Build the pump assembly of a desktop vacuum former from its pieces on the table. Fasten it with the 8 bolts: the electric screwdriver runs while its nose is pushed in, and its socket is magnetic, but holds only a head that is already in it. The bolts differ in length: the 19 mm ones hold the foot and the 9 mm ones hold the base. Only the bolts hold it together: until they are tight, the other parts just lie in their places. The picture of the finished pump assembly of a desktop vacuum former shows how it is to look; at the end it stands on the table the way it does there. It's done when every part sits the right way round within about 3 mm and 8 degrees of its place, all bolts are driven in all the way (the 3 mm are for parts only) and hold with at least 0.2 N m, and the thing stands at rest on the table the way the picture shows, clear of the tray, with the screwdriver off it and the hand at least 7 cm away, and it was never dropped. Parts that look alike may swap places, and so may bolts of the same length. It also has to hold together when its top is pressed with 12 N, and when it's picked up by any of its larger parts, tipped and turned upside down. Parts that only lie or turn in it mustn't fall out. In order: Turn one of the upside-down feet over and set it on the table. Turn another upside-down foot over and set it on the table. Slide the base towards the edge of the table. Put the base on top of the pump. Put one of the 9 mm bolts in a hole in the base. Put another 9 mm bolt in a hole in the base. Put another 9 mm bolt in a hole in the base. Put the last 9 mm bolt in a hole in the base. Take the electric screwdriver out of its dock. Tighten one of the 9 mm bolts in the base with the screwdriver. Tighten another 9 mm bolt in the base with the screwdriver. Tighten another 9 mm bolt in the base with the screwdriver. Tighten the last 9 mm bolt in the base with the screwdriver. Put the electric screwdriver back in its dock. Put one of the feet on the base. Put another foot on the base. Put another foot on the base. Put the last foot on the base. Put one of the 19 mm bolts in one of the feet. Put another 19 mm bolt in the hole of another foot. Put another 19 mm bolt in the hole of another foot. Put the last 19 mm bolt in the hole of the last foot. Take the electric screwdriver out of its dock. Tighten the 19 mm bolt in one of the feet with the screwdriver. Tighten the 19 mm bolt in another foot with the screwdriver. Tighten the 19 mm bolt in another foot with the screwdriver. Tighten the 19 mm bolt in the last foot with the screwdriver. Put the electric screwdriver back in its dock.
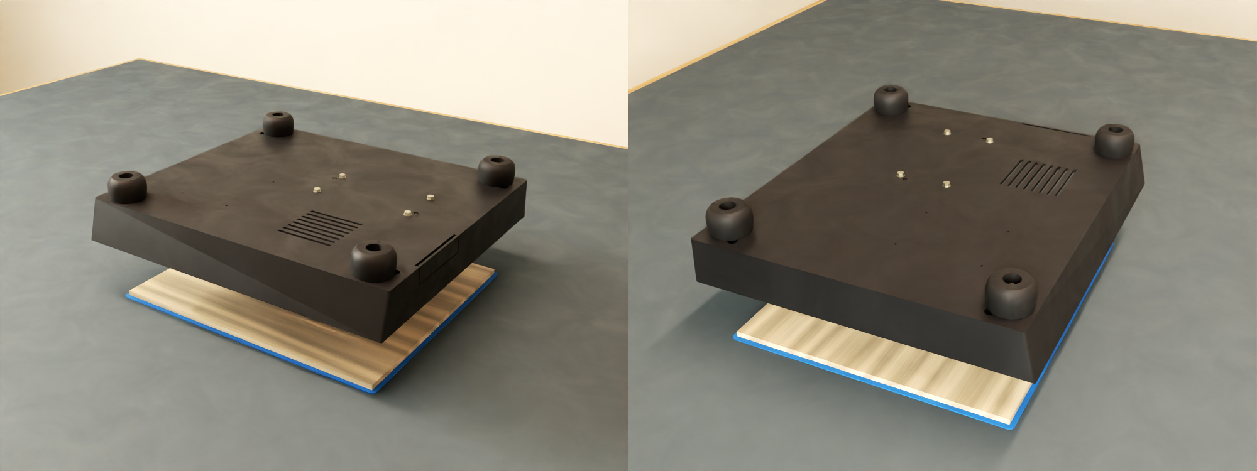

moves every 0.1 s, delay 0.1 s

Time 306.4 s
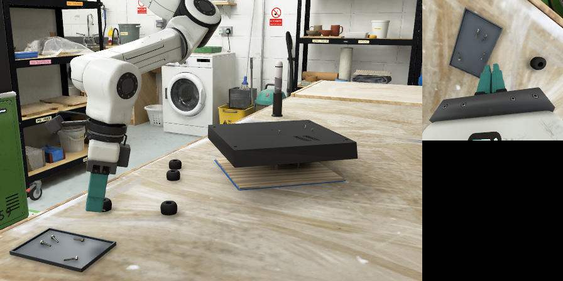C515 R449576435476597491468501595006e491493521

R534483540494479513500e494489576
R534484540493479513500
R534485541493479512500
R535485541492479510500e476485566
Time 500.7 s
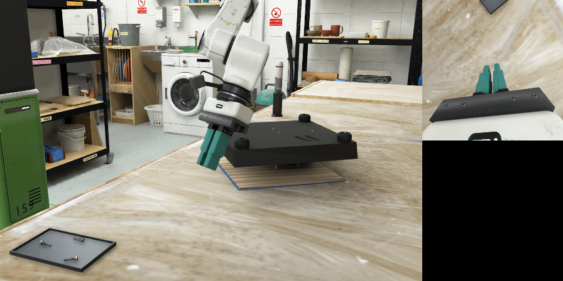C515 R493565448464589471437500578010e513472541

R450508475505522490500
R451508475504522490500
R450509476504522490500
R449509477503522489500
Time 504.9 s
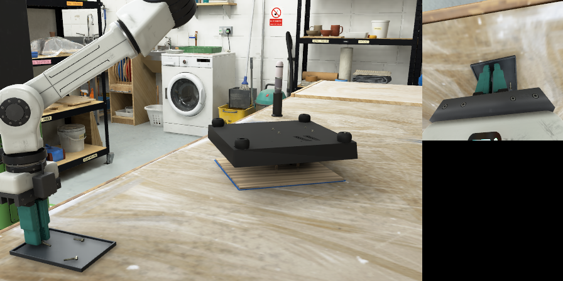C515 R423590421505600498540500591010e477485466

hold
R500500499500500500490
hold
R500500500
hold
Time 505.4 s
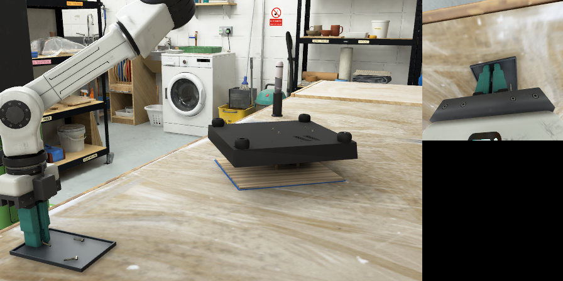C515 R423590421505600498540500591010e477485466

hold
hold
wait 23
R500499500
R499494500e502499502
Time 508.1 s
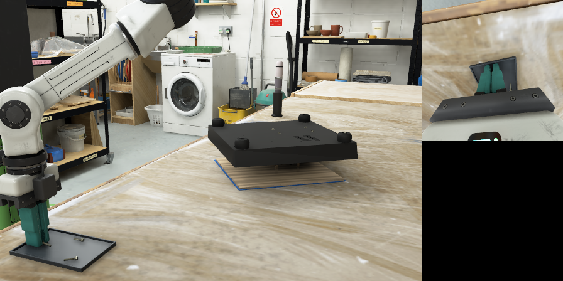C515 R423590421505600498540500591006e477485466

R500486500500499501500
R509478503502491506500
R520472506505480513500
R530469511505473518500
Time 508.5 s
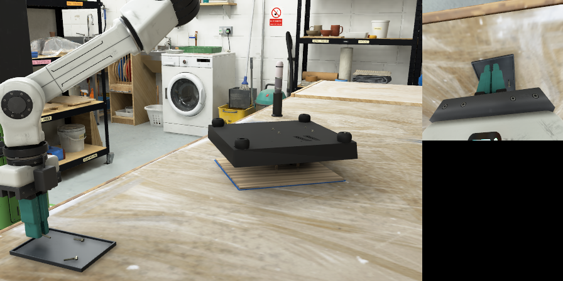C515 R425583422499600499532501595006e485482471

R536468516504471521500
R541470521501471521500
R544471522499472521500
R546474525498473519500
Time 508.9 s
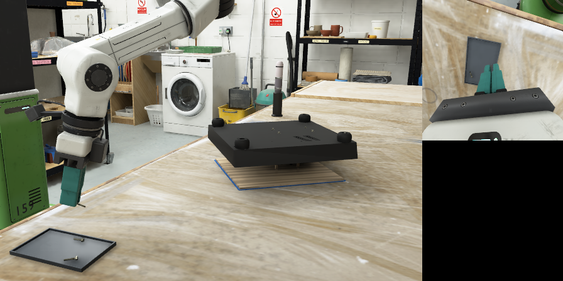C515 R441570429471596496491501600006e505479499

R547476526496474517500
R547479528495475515500
R548482529494475514500e504499583
R547484529493476512500
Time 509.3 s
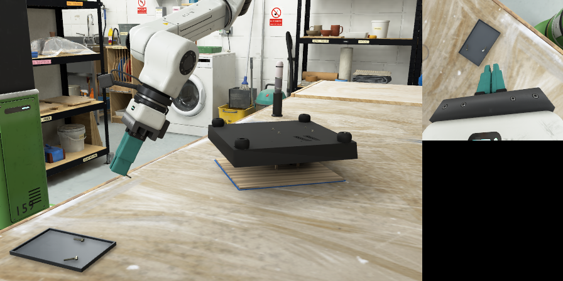C515 R460561440454585476454500589006e512477534

R546485529493476511500
R546486529492476509500
R548487531492477508500
R549487532492478507500
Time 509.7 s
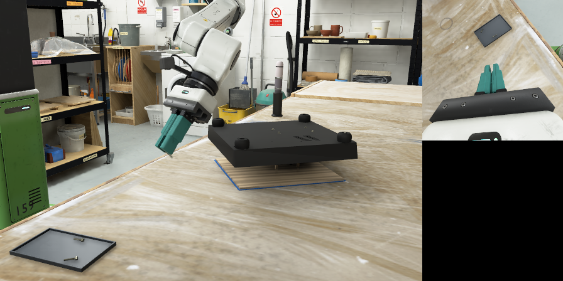C515 R478555451454575453429500570006e508476557

R550487533492478506500e471499554
R549488534492477504500
R549490536492477503500
R549493536492478503500
